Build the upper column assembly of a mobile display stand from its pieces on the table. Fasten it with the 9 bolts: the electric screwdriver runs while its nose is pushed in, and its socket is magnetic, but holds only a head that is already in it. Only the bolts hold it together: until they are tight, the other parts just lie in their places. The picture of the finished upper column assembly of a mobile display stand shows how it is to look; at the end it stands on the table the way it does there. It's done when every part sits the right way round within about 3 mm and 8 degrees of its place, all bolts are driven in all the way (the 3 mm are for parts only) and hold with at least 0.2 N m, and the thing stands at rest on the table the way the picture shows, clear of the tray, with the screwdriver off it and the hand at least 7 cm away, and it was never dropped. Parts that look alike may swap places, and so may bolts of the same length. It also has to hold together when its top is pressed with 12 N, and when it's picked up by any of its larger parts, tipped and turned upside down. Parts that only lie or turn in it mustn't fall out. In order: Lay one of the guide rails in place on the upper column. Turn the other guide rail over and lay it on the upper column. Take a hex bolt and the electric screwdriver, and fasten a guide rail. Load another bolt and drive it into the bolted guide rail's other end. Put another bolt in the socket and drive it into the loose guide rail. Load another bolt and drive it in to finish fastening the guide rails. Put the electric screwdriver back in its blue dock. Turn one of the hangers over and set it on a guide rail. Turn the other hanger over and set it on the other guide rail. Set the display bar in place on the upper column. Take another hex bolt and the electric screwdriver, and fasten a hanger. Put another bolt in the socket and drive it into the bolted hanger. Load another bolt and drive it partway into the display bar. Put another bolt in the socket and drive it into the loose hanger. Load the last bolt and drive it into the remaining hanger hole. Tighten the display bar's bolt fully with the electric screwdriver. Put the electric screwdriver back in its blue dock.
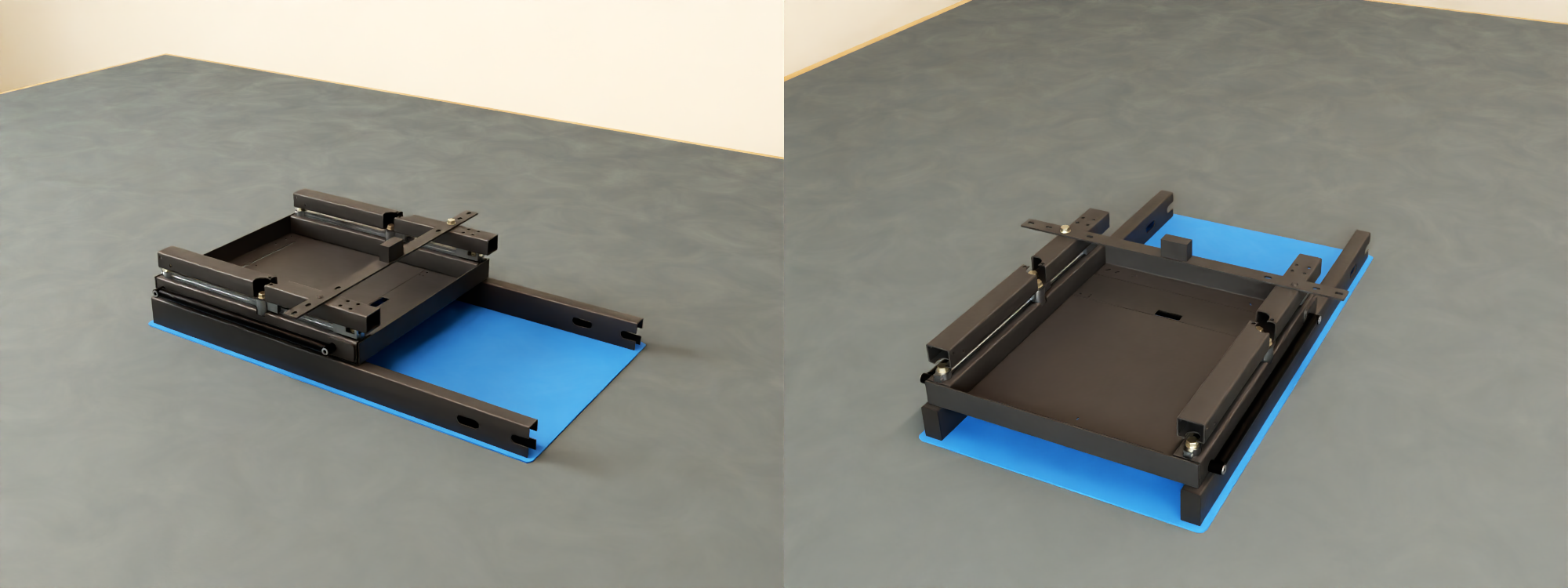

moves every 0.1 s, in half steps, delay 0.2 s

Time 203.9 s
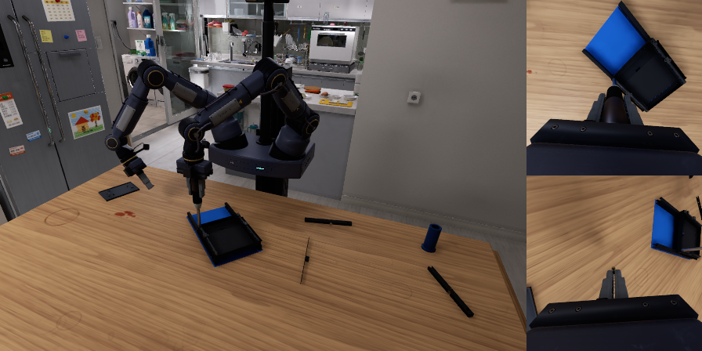C528 R390663529557580481552447433002e397550555 L448637475500600501593500463032e509541509

R599480446521538449500
R600478448525536447500
R594478451527530449500
R596476449531524446500e509536466
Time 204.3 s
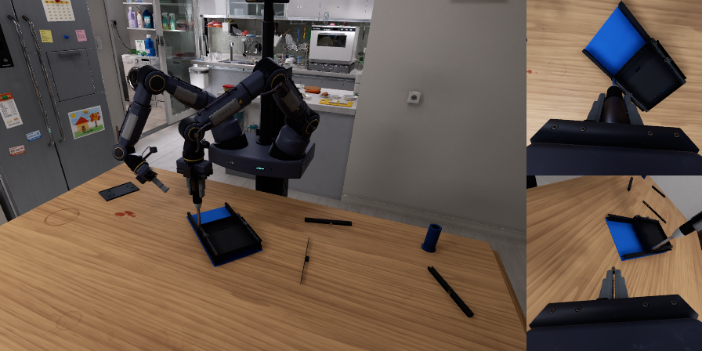C528 R410659518576559473511447416002e398554550 L448637475500600501593500463032e509541509

R596478449533520445500
R596478449533520445500
R593480452531518448500
R581482457528516453500
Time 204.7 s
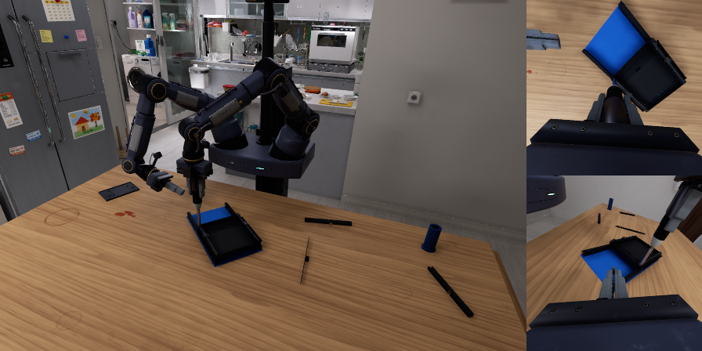C528 R429655507589533470479471407002e399561544 L448637475500600501593500463032e509541509

R559488467521512465500
R538494481515510477500
R519498493
R506498498501502496500
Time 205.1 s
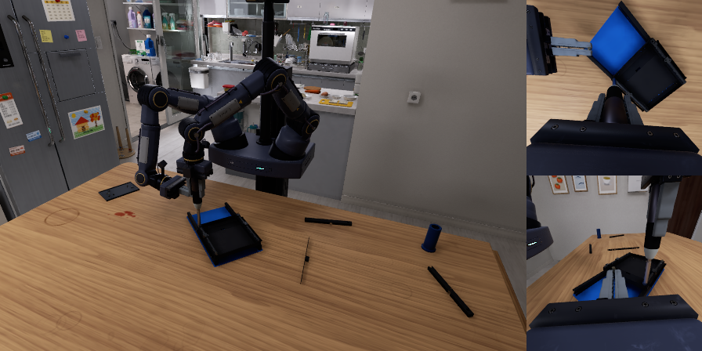C528 R444652499593512464465497407002e400569539 L448637475500600501593500463032e509541509

R500498500500500500500e505502495
hold
hold
R502500501
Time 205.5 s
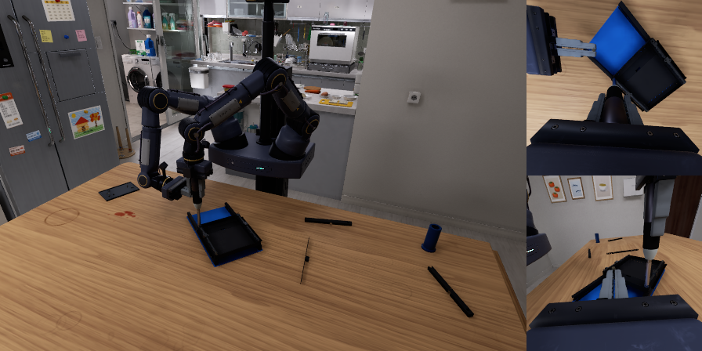C528 R445652498592509463463500407002e400571538 L448637475500600501593500463032e509541509

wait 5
L505502503
L506496500
L506484500
L504470501
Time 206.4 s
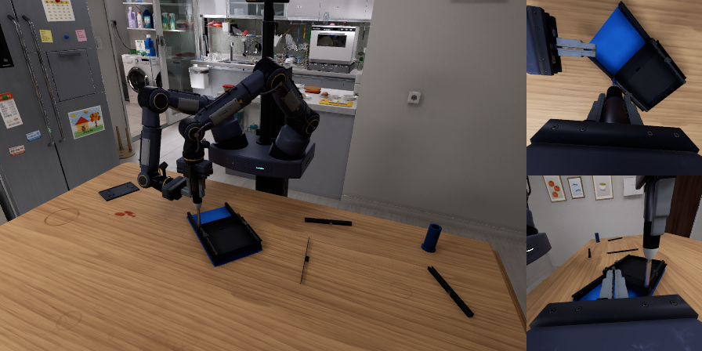C528 R445652498592510463463500407002e401570538 L448637475500600501593500463032e509541509

L505452503
L504442505
L502438514
L499438527
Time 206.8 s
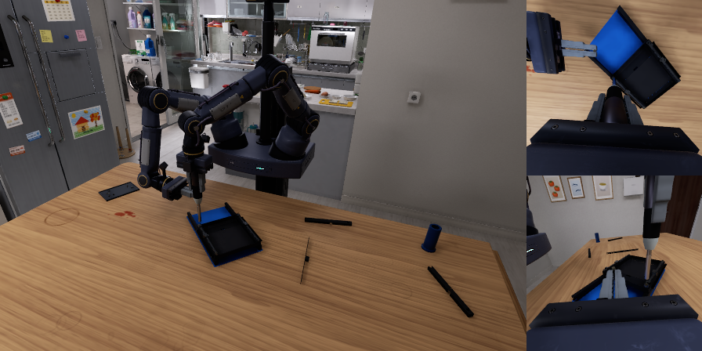C528 R445652498592510463463500407002e401570538 L448631475500600501593500463032e510539510

L500436544
L499436558
L500446560
L502460560
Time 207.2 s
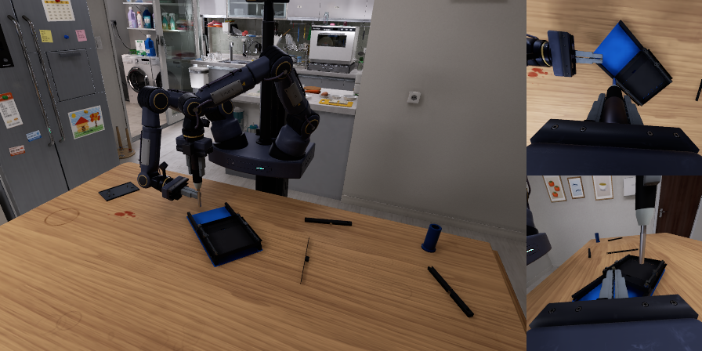C528 R445652498592510463463500407002e401570538 L448617483500600500593500462032e514531517

L502480551
L502496545
L501506535
L500508523
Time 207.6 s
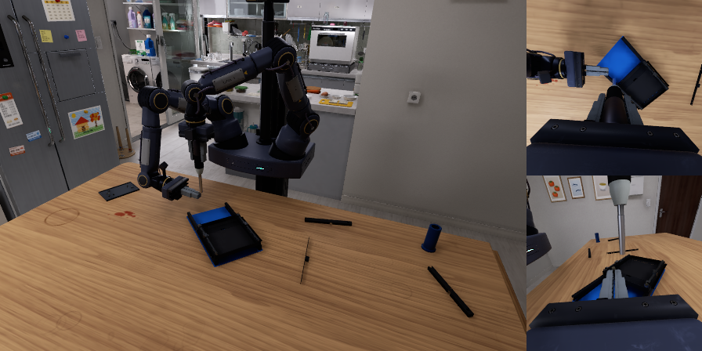C528 R445652498592510463463500407002e401570538 L448612494500600500593500463032e516526522

L502504514
hold
hold
hold
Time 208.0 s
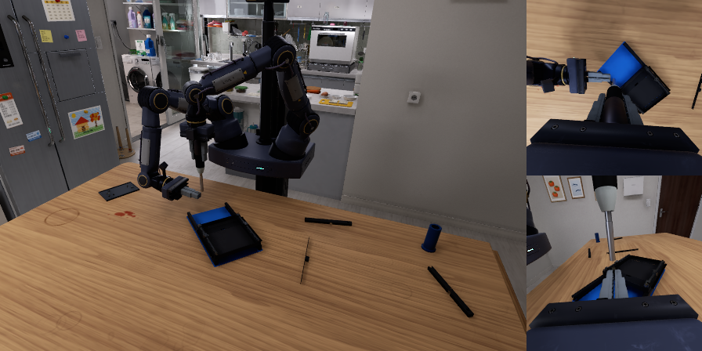C528 R445652498592510463463500407002e401570538 L448614497501600500593500462032e516526523

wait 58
L499496502
L493496504
L489498507
L486502508
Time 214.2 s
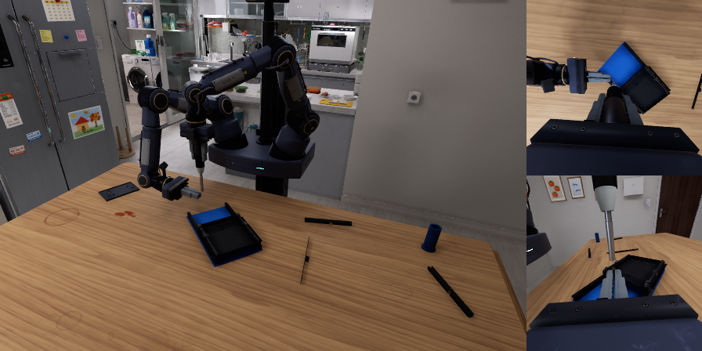C528 R445652498592510463463500407002e401570538 L447613497500600500593500463032e516526523

L486506508
L491506505
L499504502
L502504501
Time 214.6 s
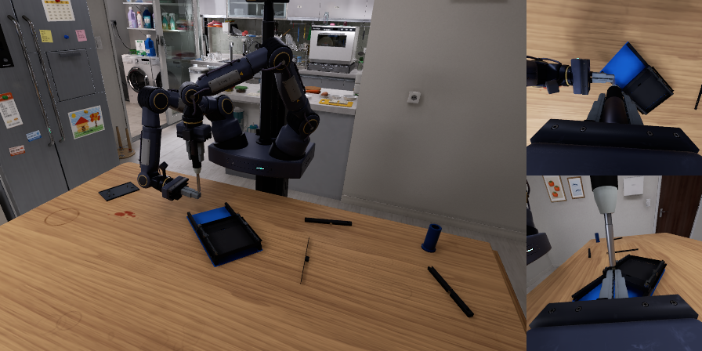C528 R445652498592510463463500407002e401570538 L444615498501600501593500462032e513527523

L504504501
R502496501 L504504501
L504506501
R502496501499500498509 L502508501
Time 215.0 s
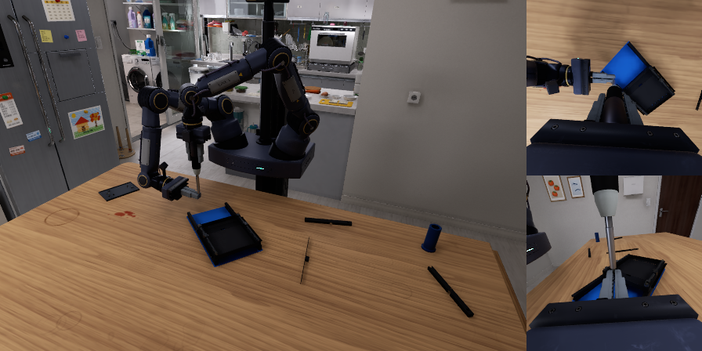C528 R445652498592510463463500407003e401570538 L444616498501600500593500462032e513528523

L502508501
L502508501
hold
L502506501
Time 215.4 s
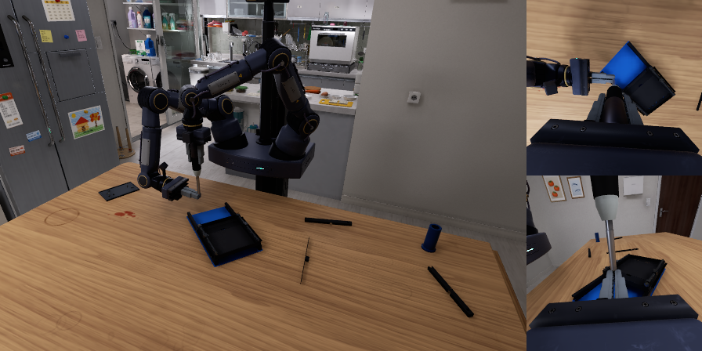C528 R445652498592510463463500407003e401571538 L444617498501600500593500462032e513528523

hold
hold
L502500501
L502496501
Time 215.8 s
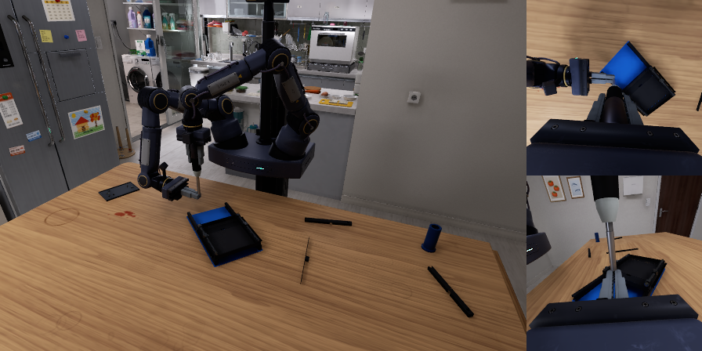C528 R445652498592510463463500407003e401571538 L444618498501600500593499463032e512528523

L501494504
hold
hold
hold
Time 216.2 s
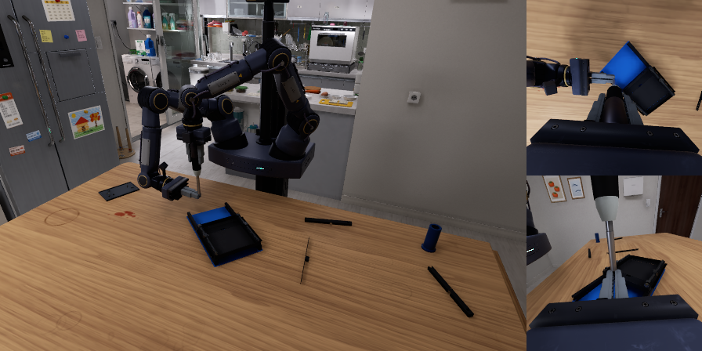C528 R445652498592509463463500407003e401570538 L444617498501600500593499463032e512528523

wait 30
R502498501500500500514
R502498501500500500510
hold
hold
hold
hold
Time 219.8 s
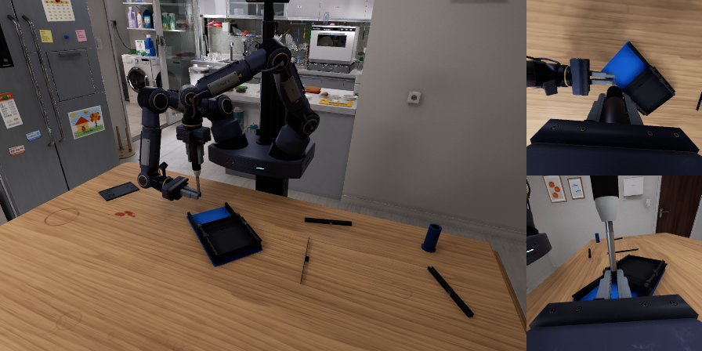C528 R445652498592509463463500407013e401571538 L444617498501600500593500462032e512528523

R499498502 L506494498
R489498505 L511492495
R473498514499500502500 L521492486
R454498523495498505500 L535490476
R439498533490494515496 L551492465
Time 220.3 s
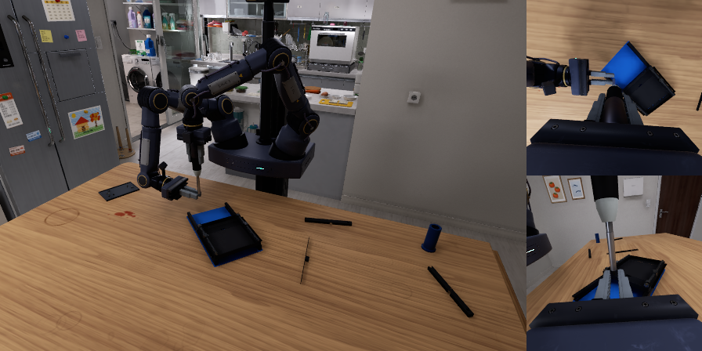C528 R443652499593509463463500407013e399570539 L445617497500600500593500462032e514527522

R427504545479488529500 L564494455
R421510551469484544500e490468525 L571500449
R415514554460480557505 L574504446
R411514560455476564500 L578508443
